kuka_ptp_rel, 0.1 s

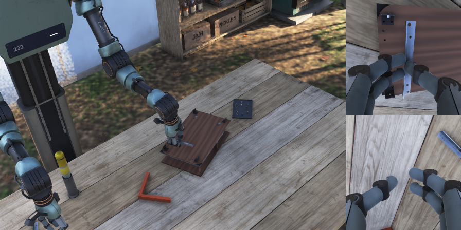R joints 35 3 52 2 -87 158, 596 -264 933, 0 0 -100, -94 -35 0, 16, tips 0 -17 146, 12 16 146, -12 16 146. L joints 23 3 64 -11 -92 -70, 514 317 895, -10 24 -97, -35 90 26, 0, tips 0 10 146, 12 -5 145, -12 -4 146. Torso joints 907. Base. Camera 1497 -384 2012, -64 45 -63, 62 78 -8

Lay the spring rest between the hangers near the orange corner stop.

R: GRIP(16.2)
